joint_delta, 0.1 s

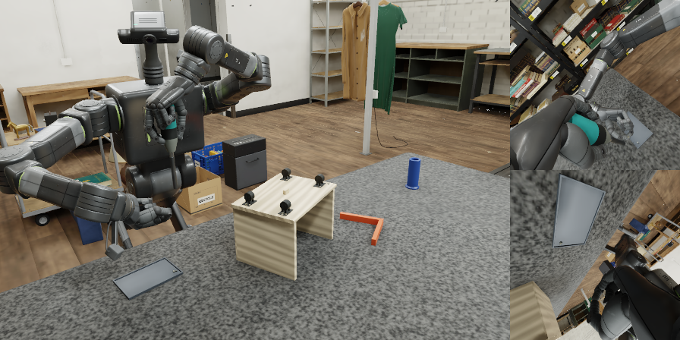R joints 85 49 -83 75 -39 95 -32, 479 -172 160, 2 98 -20, -79 -11 -60, 0, tips 18 39 106, 20 52 108, 6 44 66, -10 41 59, -22 41 53. L joints 116 -3 -80 55 121 -77 -34, 485 -157 360, 3 0 -100, 10 100 0, 28, tips 15 -20 124, 24 -63 125, 7 -63 125, -11 -43 56, -22 -42 51. Torso joints 224. Base. Camera 1324 -484 600, -78 52 -35, 57 82 -4

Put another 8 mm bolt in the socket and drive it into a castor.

R489486500471572517593500t500502499i501497498m500500500r500500501l500500500 L501499500499501499500485t502475493i498512496m500510495r500500500l500500500 B500500500
